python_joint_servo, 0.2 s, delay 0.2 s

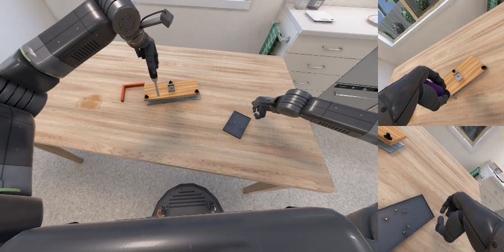R joints 77 75 -89 116 44 -55 63, 469 -354 58, 0 1 -100, 99 -13 0, 1, tips 17 36 106, 18 59 108, 7 44 74, -10 40 66, -21 39 60. L joints 94 31 -71 93 61 -89 59, 573 101 258, -4 -5 -100, -100 -1 4, 18, tips 15 -28 123, 23 -56 124, 6 -66 125, -10 -44 56, -22 -42 51. Torso joints 243. Base. Head -3 53. Camera 106 -7 557, 53 -3 -85, -6 -100 0
right.servo_j([1.336, 1.316, -1.562, 2.022, 0.774, -0.963, 1.107])
right.gripper.move(0.001)
right.move_thumb(0.017, 0.036, 0.106)
right.move_index(0.018, 0.059, 0.108)
right.move_middle(0.007, 0.044, 0.074)
right.move_ring(-0.010, 0.040, 0.066)
right.move_little(-0.021, 0.039, 0.060)
left.servo_j([1.636, 0.533, -1.236, 1.627, 1.065, -1.545, 1.036])
left.gripper.move(0.018)
left.move_thumb(0.015, -0.028, 0.123)
left.move_index(0.023, -0.056, 0.124)
left.move_middle(0.006, -0.066, 0.125)
left.move_ring(-0.010, -0.044, 0.056)
left.move_little(-0.022, -0.042, 0.051)
torso.move(0.243)
base.move(0.000, 0.000, 0.000)
head.move(-0.059, 0.922)

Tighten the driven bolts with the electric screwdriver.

right.move_thumb(0.017, 0.035, 0.106)
right.move_middle(0.006, 0.044, 0.074)
left.servo_j([1.638, 0.532, -1.236, 1.626, 1.065, -1.547, 1.036])
left.gripper.move(0.003)
left.move_thumb(0.016, -0.049, 0.117)
left.move_index(0.022, -0.051, 0.122)
left.move_middle(0.005, -0.050, 0.118)
left.move_little(-0.021, -0.041, 0.051)
